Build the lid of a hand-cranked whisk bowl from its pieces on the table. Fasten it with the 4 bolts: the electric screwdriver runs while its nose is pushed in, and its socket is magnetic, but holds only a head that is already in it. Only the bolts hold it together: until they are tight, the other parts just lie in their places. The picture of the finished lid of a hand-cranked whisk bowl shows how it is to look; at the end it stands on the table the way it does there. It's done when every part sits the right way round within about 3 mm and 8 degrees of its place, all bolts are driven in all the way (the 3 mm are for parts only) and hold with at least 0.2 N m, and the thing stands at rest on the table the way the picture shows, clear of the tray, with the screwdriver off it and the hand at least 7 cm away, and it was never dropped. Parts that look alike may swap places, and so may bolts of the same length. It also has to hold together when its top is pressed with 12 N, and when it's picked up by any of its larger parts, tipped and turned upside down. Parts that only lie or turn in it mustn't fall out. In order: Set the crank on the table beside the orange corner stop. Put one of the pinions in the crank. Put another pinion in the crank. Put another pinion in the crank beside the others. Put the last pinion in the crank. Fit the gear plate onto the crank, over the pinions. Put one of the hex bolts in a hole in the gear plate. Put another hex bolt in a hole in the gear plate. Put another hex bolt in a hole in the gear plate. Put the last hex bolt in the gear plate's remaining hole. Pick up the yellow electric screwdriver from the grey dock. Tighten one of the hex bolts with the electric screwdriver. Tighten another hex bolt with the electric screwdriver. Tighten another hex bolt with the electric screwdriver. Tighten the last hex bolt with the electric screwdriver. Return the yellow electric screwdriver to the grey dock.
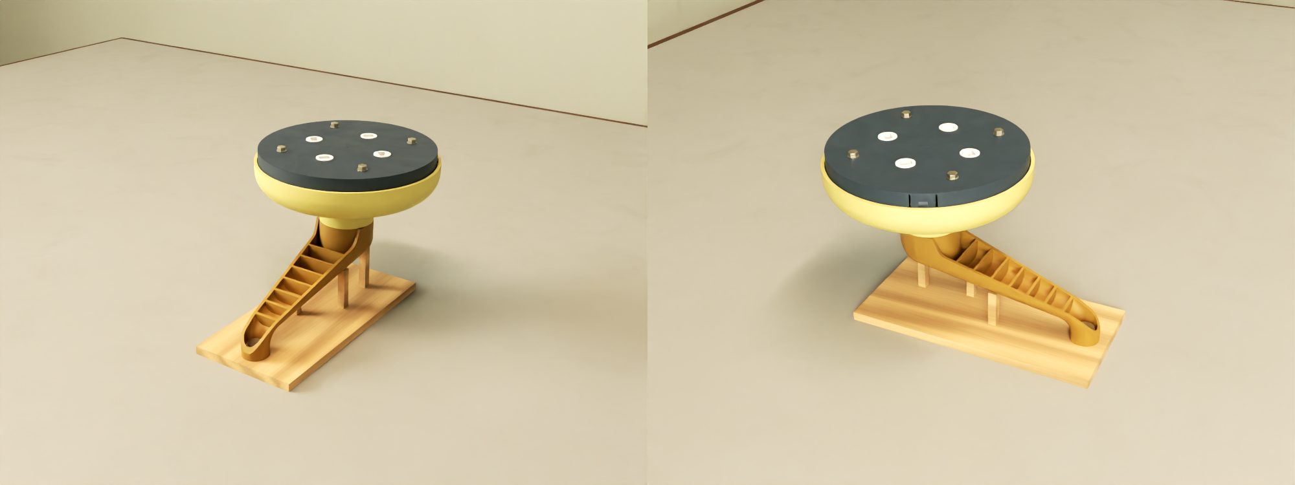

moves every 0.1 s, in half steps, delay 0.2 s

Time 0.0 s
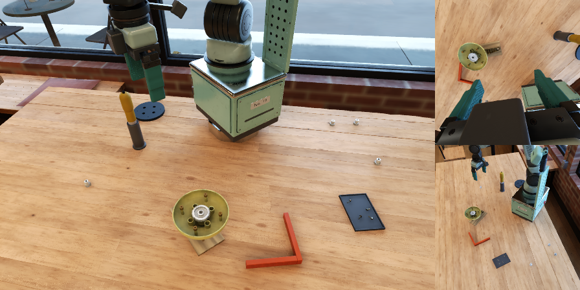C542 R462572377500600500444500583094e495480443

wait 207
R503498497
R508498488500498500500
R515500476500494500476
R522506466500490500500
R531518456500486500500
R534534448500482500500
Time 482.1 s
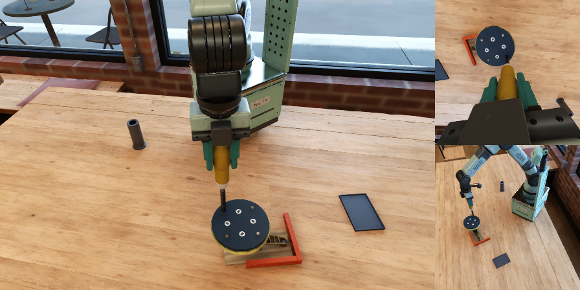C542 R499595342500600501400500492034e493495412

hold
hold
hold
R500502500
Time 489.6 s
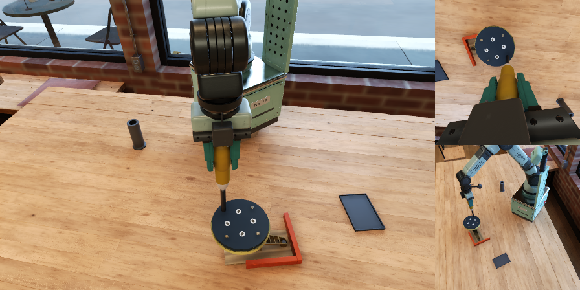C542 R500595343500600500400500492034e494494412

R502496504
hold
hold
hold
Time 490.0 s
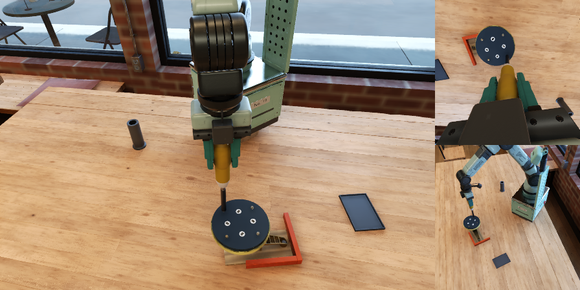C542 R500594343500600501400500492034e494494412

hold
hold
hold
hold
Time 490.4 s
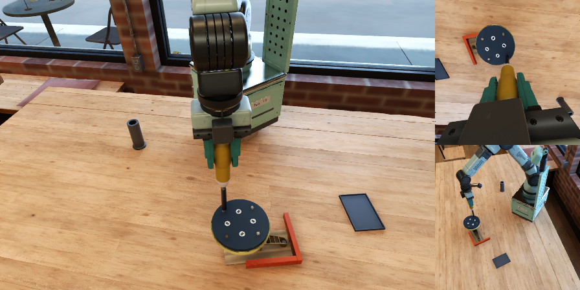C542 R500594343500600501400500492034e494494412

hold
hold
hold
hold
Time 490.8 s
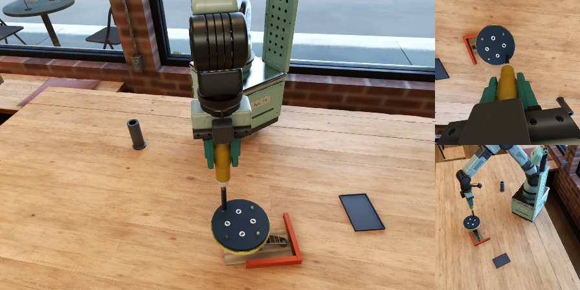C542 R500594343500600501400500492034e494494412

hold
hold
R499498498
hold
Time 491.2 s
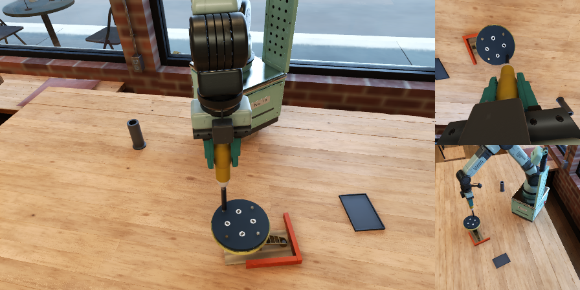C542 R500594343500600501400500492034e494494412

hold
R500500500
R500502500
R500504500
R500506500
R500508500
R501508502
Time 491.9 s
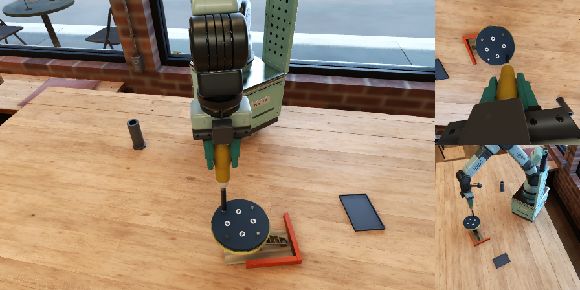C542 R500594343500600501400500492034e494494412

R501508502502500499500
hold
R501508502
hold
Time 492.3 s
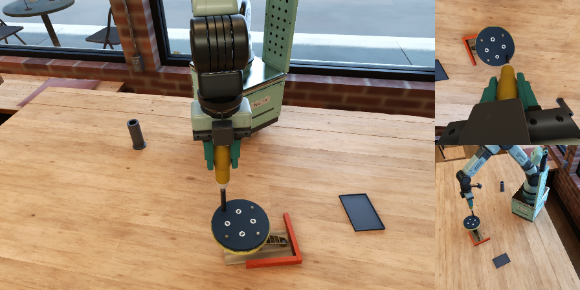C542 R500595342500600501400500492034e494494412

R501508502
R501510502
hold
R502512504
